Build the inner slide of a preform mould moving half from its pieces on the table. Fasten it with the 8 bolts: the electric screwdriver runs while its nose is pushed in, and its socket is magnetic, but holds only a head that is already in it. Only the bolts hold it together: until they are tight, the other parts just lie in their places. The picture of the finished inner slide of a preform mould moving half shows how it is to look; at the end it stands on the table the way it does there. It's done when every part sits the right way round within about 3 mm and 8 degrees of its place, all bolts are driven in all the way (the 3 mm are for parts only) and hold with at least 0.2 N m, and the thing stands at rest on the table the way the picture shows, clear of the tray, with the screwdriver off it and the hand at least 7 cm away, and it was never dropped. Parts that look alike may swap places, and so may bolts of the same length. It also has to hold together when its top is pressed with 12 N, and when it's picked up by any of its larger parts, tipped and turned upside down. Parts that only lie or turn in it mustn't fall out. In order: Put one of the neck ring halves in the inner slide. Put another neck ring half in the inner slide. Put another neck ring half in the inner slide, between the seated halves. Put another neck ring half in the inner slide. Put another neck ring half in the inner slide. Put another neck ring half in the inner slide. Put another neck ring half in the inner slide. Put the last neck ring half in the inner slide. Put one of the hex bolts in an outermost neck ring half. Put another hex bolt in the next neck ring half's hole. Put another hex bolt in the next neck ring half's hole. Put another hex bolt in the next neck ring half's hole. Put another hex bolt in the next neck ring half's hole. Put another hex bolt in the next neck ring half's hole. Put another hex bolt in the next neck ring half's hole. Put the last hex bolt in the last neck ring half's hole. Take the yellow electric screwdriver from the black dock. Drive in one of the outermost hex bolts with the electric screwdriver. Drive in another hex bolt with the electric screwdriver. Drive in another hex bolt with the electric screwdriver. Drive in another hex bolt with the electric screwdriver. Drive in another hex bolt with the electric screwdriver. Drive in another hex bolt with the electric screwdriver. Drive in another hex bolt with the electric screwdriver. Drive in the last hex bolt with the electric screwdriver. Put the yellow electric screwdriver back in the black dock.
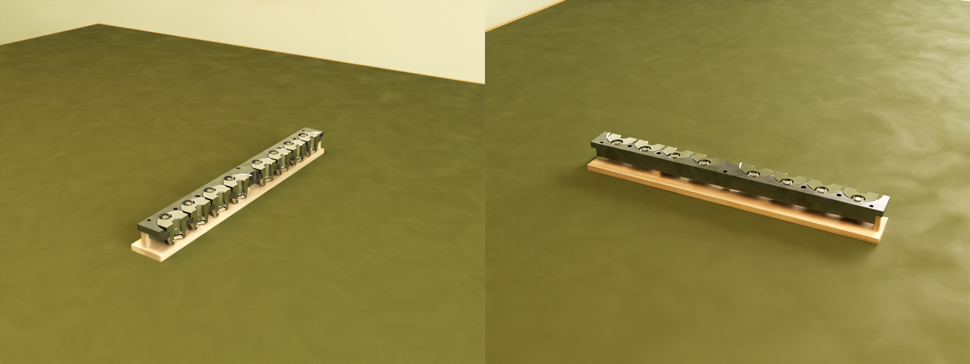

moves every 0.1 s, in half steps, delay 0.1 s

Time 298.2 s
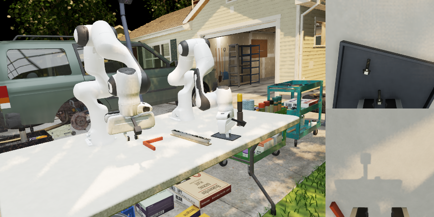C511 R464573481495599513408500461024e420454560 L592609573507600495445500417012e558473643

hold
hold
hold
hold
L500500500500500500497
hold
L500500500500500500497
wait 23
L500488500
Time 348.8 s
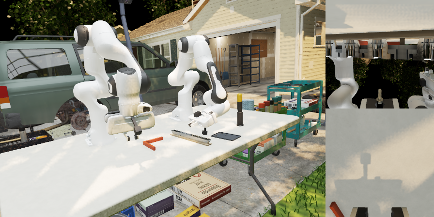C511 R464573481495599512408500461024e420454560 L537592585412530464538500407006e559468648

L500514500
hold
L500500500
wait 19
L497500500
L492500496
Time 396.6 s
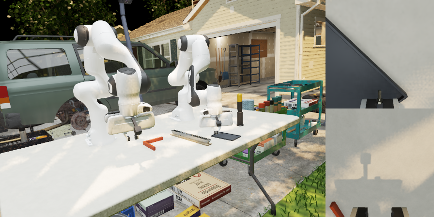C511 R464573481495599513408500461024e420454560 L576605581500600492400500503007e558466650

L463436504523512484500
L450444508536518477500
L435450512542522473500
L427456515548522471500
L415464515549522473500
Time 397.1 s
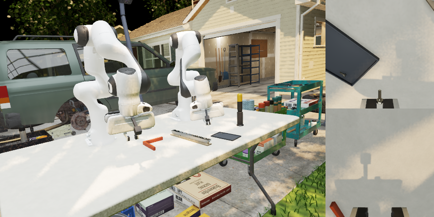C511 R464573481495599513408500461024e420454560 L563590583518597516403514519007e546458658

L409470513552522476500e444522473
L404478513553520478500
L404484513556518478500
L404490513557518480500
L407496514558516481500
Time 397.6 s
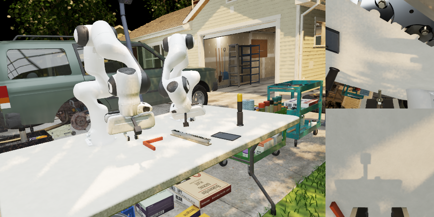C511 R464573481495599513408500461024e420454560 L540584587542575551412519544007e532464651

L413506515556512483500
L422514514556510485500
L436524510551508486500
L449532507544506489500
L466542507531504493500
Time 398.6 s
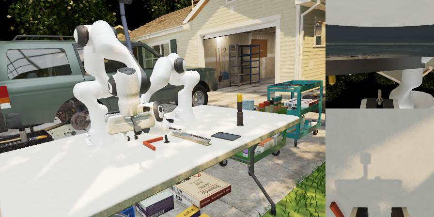C511 R464573481495599512408500461024e420454560 L516596591558529576420500560007e514501631

hold
hold
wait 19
L503500505
L510500510
L515500518
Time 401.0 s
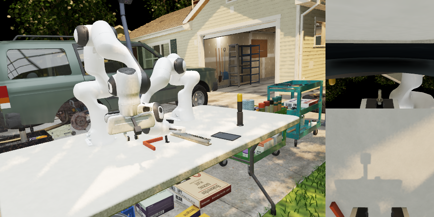C511 R464573481495599513408500461024e420454560 L517596591558529576420500560007e514501631

L520502525
L516508523
L511512516
L506514508
L503510500
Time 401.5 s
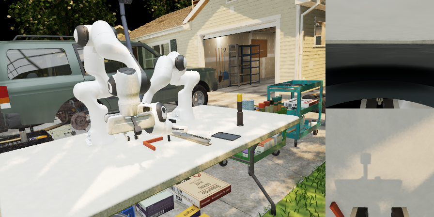C511 R464573481495599513408500461024e420454560 L521598596558529576420500560007e516497632

hold
hold
hold
hold
hold
hold
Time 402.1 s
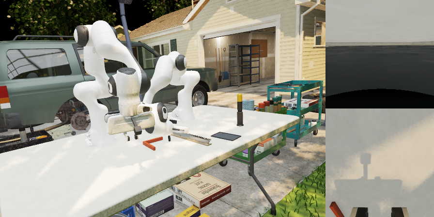C511 R464573481495599512408500461024e420454560 L521599596558530576420499561007e516497632

hold
hold
hold
hold
hold
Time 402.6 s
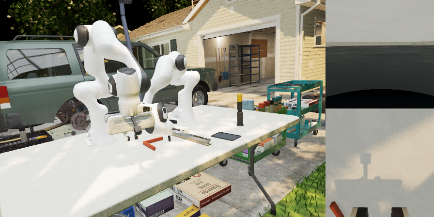C511 R464573481495599513408500461024e420454560 L521599596557530576420499561007e516497632

L498504501
L498506501
L498508501
L500508500502500496500
L497508500
L497510500
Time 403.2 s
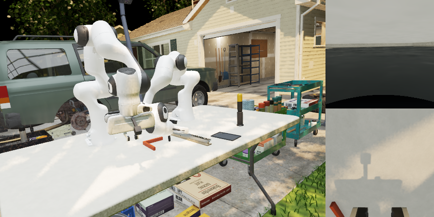C511 R464573481495599512408500461024e420454560 L521599596557532576421498561007e516496632

hold
hold
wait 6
L497504500
L496502501
L496500501
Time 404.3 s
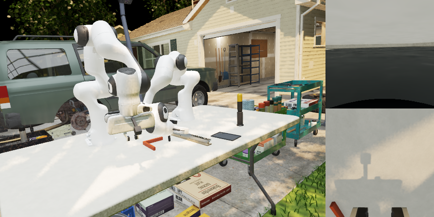C511 R464573481495599512408500461024e420454560 L521599596557532576421498561007e517496632

hold
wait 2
L497508500
L497510500
hold
L496508501
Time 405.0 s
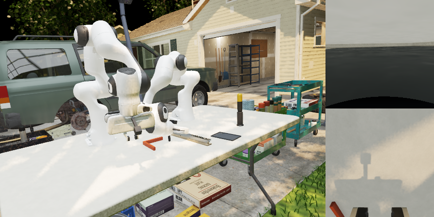C511 R464573481495599512408500461024e420454560 L521599596557532576421497561007e517496632

hold
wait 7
L496504501
L496500501
L496500501
hold
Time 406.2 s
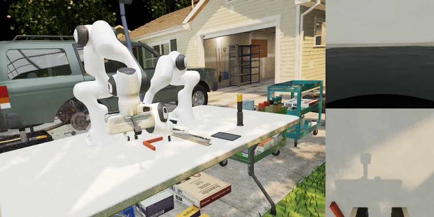C511 R464573481495599512408500461024e420454560 L521599596557531576420498560007e516496632

hold
hold
L497508500
L496510501
L496510501
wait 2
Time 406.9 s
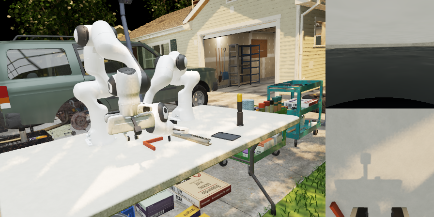C511 R464573481495599512408500461024e420454560 L521599596557532576421498561007e517496632

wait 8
L496504501
L496500501
L496500501
hold
hold
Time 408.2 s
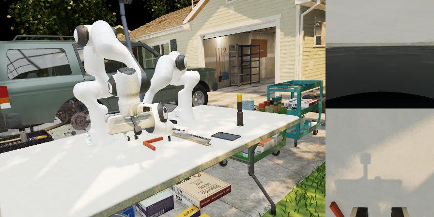C511 R464573481495599512408500461024e420454560 L521599596557531576420499560007e516496631

L496506501
hold
L494506502
L494506502
hold
L496506501
L498506501
L497506500
hold
L497506500
L496506498
hold
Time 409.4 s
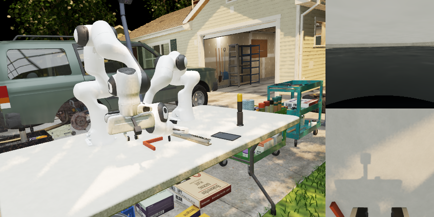C511 R464573481495599512408500461024e420454560 L521599596557532576420498560007e517496632

L494504499
L493504500
hold
L493508500
L496510501
hold
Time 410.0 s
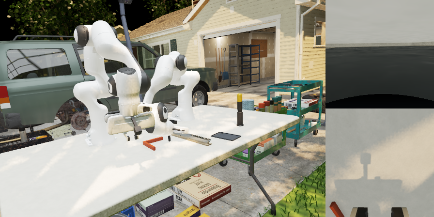C511 R464573481495599512408500461024e420454560 L521599596557532576420498561007e517496632

hold
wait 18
L496504501
L496492501
L497478500501500494500
L509458496497500502500
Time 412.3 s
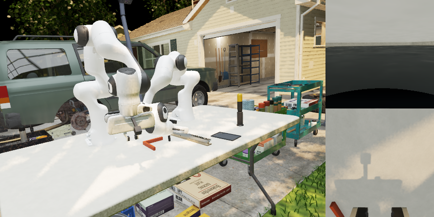C511 R464573481495599513408500461024e420454560 L521598596557530576420499560007e516496632

L528442490488500511500
L550446487476500522500e539404541
L566460483469502532500
L584472477463502538500
L595480475459502539500
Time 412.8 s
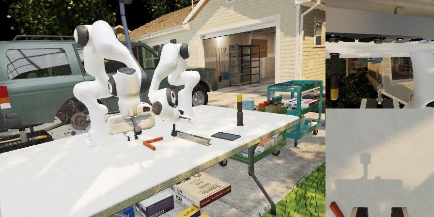C511 R464573481495599513408500461024e420454560 L532587593551552568422496562007e523479639

L601488473458504537500
L601494473461504535500
L601500473463504534500
L601506473463504534500
L601514473461504535500
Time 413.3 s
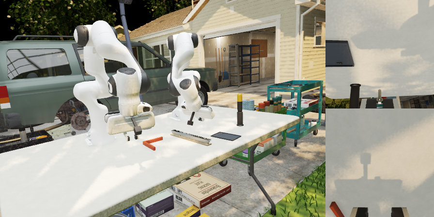C511 R464573481495599513408500461024e420454560 L558585586531585543426493567007e540462653

L598520473460504533500
L594528473458506534500
L586534476458506534500
L575540482462504529500
L557544484467504523500
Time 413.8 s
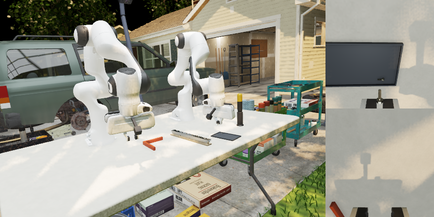C511 R464573481495599512408500461024e420454560 L582591579504599509431496572007e554460657

L538552488477502516500
L523552491487500509500
L509544496493500505500
L502530499
hold
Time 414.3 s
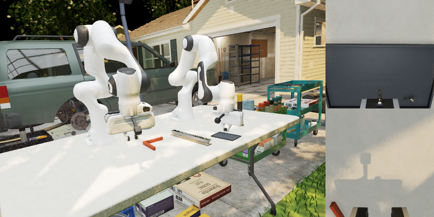C511 R464573481495599512408500461024e420454560 L590603577494600494432500574007e566467652

hold
L499500498
hold
hold
hold
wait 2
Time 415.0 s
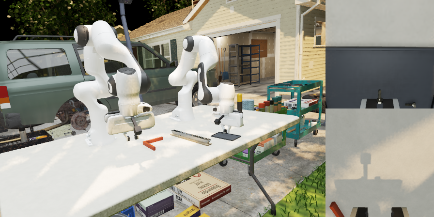C511 R464573481495599513408500461024e420454560 L590604577494600494432500574007e567468651

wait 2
L500504500
L500510500
L500518500
L502520499
L502518499
L502510499
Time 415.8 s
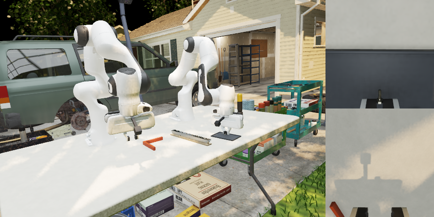C511 R464573481495599512408500461024e420454560 L590607577494600495432500574007e567470649

L498508501
L500506500
hold
L500500500500500500514
L500500500500500500505
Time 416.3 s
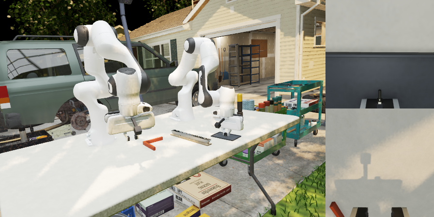C511 R464573481495599512408500461024e420454560 L590609577494600494432500574007e568471648

hold
L500500500
hold
hold
hold
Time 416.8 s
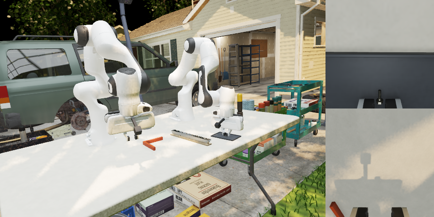C511 R464573481495599513408500461024e420454560 L590609577494600494432500574012e568471648

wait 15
L500498500
L500488500
L500476500
L500460500e484476519
L500458500
L500478497
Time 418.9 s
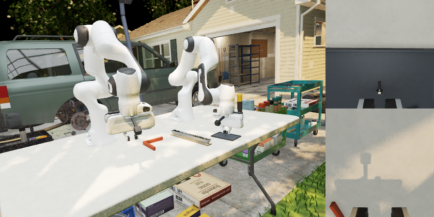C511 R464573481495599513408500461024e420454560 L590604577494600494432500574012e566468651

L498506501
hold
L500504500
hold
hold
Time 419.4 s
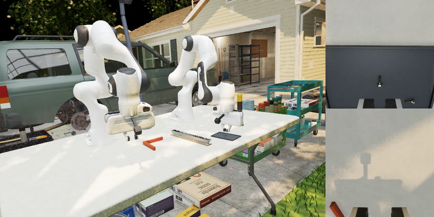C511 R464573481495599513408500461024e420454560 L590603577494600494432500574012e566467652

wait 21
L500502500500502500500
L499508498500504500500
L499516498500506500500
L500522500500506500500
L501522502500504500500
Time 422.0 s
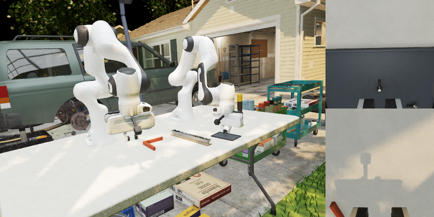C511 R464573481495599512408500461024e420454560 L590605577494600495435500576012e566468651

L500518500
L502512499
L500510500
L501508502
hold
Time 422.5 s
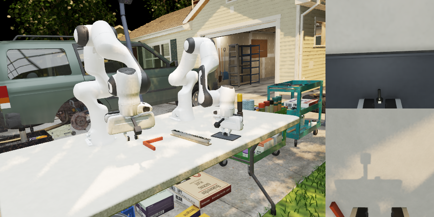C511 R464573481495599512408500461024e420454560 L590609577493600495436500577012e568471648

hold
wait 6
L500500500500502500497
hold
hold
L500500500500500500497
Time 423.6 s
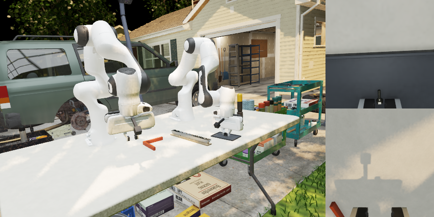C511 R464573481495599513408500461024e420454560 L590609577493600495436500577007e568471648

hold
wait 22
L500498500
L500484500
L497468500
L487446502505498497500
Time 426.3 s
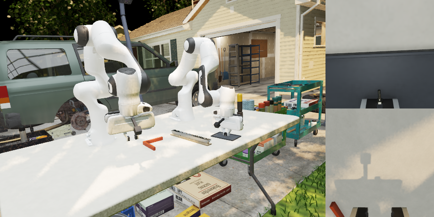C511 R464573481495599513408500461024e420454560 L590608577493600495436500577006e568470649

L473436507513496491500
L448434510525496480500
L427444515536494472500
L410450514542494466500
L405456518542492463500
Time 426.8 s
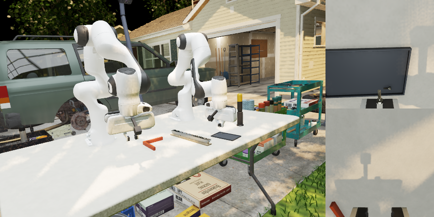C511 R464573481495599513408500461024e420454560 L580593579505599511433496574006e554461655

L399464520541494464500
L396472519539494465500
L392480520537494466500
L389486519537496466500
L391492518538496464500
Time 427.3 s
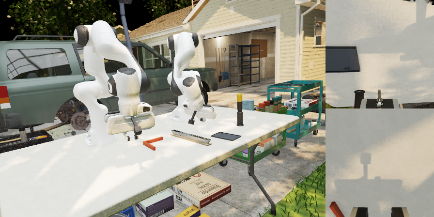C511 R464573481495599513408500461024e420454560 L554584584532584544426493567006e539462652

L391496518540496462500
L392504517541496461500
L399514517540496460500e420602441
L415524515537498462500
L434532514530498469500
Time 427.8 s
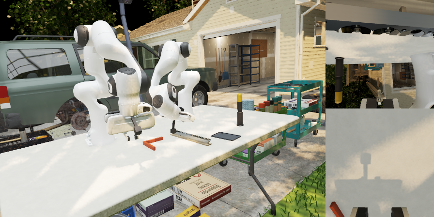C511 R464573481495599512408500461024e420454560 L527584589552551569421496562006e522479639

L458544510522498479500
L475550506515500487500
L487544502
L494530502
L500514500
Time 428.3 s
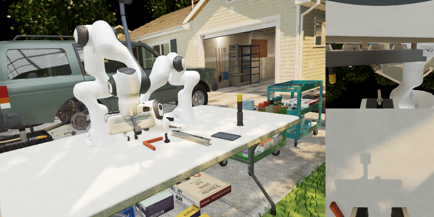C511 R464573481495599512408500461024e420454560 L516594591558530576421500561006e513500632

hold
L500502500
hold
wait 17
L501500502
L505500507
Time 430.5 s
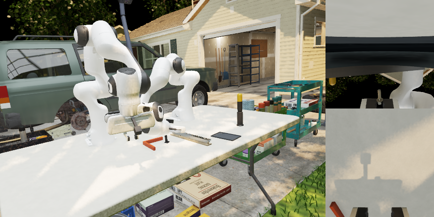C511 R464573481495599513408500461024e420454560 L516596591558529576421499561006e513501631

L511500512
L517502520
L519504523
L515508521
L510512515
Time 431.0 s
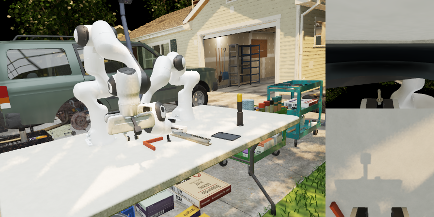C511 R464573481495599513408500461024e420454560 L520596595558529576421500561006e514497632

L505512507
L501510502
hold
hold
hold
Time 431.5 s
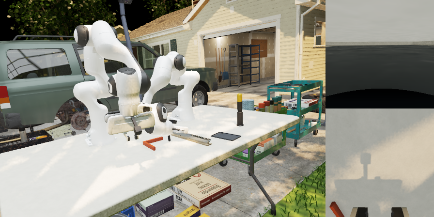C511 R464573481495599513408500461024e420454560 L521599596558530576421499561006e514497632

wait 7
L500504500
L500506500
L500508500
hold
L498508501
L498508501
L498508501
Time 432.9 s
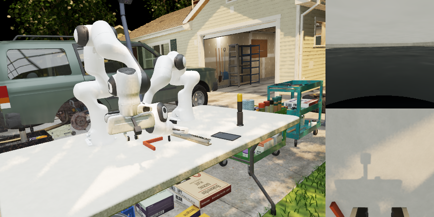C511 R464573481495599512408500461024e420454560 L521599596557532576421498561006e515496632

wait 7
L498504501
L498500501
L498498501
hold
L500502500
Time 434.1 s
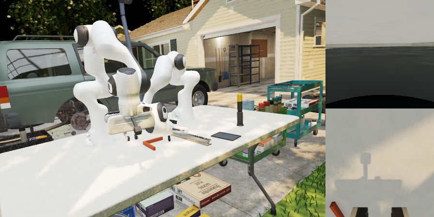C511 R464573481495599513408500461024e420454560 L521599596557531576421498561006e515496632

L500504500
L500508500
L500510500
L498510501
hold
hold
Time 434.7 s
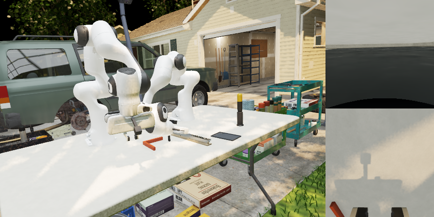C511 R464573481495599512408500461024e420454560 L521599596557532575421497561006e515496632

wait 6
L498504501
L498500501
L498498501
hold
L500502500
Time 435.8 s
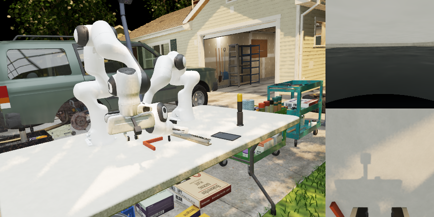C511 R464573481495599513408500461024e420454560 L521599596557531576421498561006e515496632

L500506500
L500508500
L501510502
hold
hold
hold
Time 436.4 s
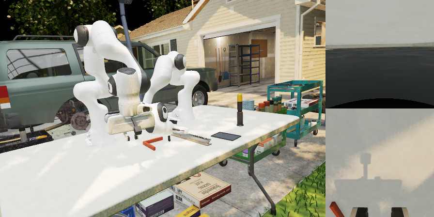C511 R464573481495599512408500461024e420454560 L521599596557532575421497561006e515496632

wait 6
L498502501
L498500501
hold
hold
hold
hold
L500506503
hold
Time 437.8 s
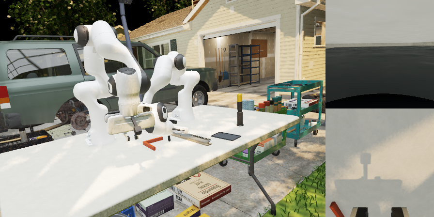C511 R464573481495599513408500461024e420454560 L521599596558531576421498561006e515496632

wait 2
L501504502
hold
L503504500
hold
L502504499
hold
L500506500
L498504501
hold
L497504502
L498506501
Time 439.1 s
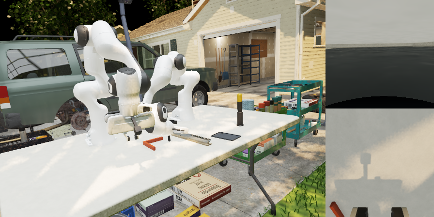C511 R464573481495599512408500461024e420454560 L521599596558532575421498561006e515496632

L500508503
hold
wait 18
L500502500
L500490500
L503474500501498494500
